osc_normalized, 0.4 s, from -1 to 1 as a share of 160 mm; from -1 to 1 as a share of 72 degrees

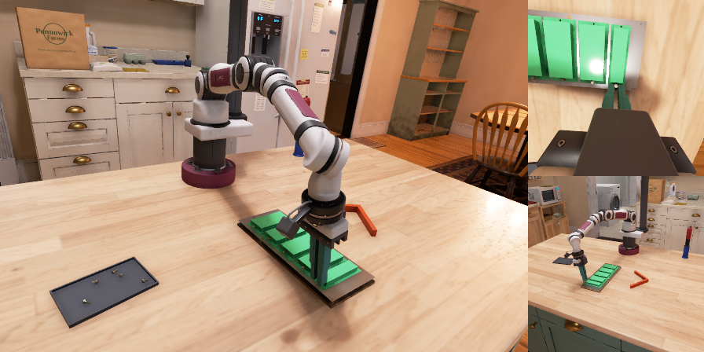R 554 -56 41, -1 17 -99, 100 1 -1, 6. Camera 863 -447 431, -73 56 -39, 58 81 9

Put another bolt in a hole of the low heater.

[0.000, 0.002, -0.031, 0.000, 0.000, 0.000, 1.00]
